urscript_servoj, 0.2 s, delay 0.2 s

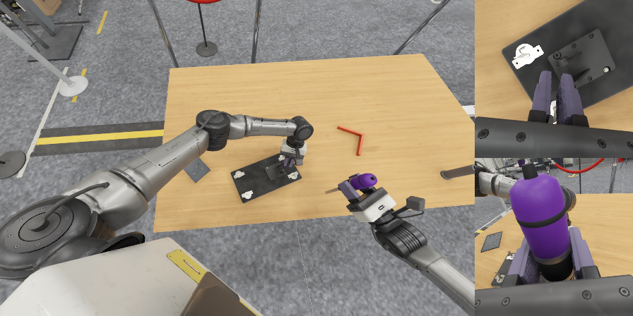R joints 89 63 -124 115 -122 -31 12, 483 -190 1042, 44 90 -1, 90 -44 1, 36. L joints 64 6 -85 55 94 -83 63, 535 -22 843, -39 -22 -90, -31 95 -10, 11. Torso joints 385. Base. Head 34 68. Camera 207 31 1508, 30 20 -93, 56 -83 0
servoj([1.5554, 1.1018, -2.1716, 2.0018, -2.1216, -0.5467, 0.2111]) # right
rq_move(157) # right
servoj([1.1226, 0.1006, -1.4850, 0.9595, 1.6382, -1.4519, 1.0982]) # left
rq_move(226) # left
set_torso([0.385])
set_base([0.000, 0.000, 0.0000])
set_head([0.5916, 1.1953])

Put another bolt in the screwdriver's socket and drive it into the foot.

servoj([1.5398, 1.0846, -2.1485, 2.0133, -2.0941, -0.5277, 0.1823]) # right
rq_move(254) # right
servoj([1.1296, 0.1091, -1.4806, 0.9752, 1.6405, -1.4598, 1.1069]) # left
set_base([0.000, 0.000, -0.0001])
